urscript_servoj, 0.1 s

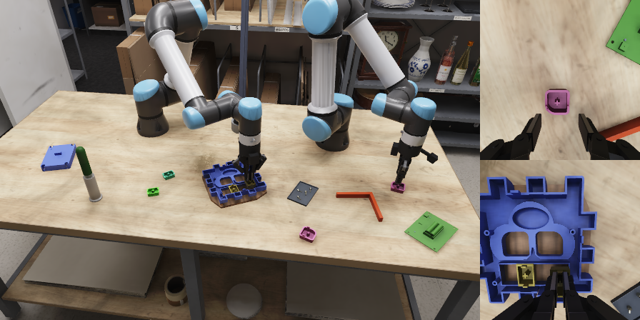R joints 42 27 98 125 91 -164, 428 86 76, 1 0 -100, -44 90 -1, 7. L joints -59 -6 140 134 90 15, 352 637 76, 0 -1 -100, 96 -28 0, 54. Camera 1449 198 917, -79 -11 -60, -14 99 0
servoj([0.7304, 0.4684, 1.7162, 2.1835, 1.5841, -2.8681]) # right
rq_move(233) # right
servoj([-1.0249, -0.1127, 2.4411, 2.3311, 1.5713, 0.2658]) # left
rq_move(93) # left

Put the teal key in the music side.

servoj([0.7297, 0.4733, 1.7216, 2.1941, 1.5841, -2.8687]) # right
rq_move(254) # right
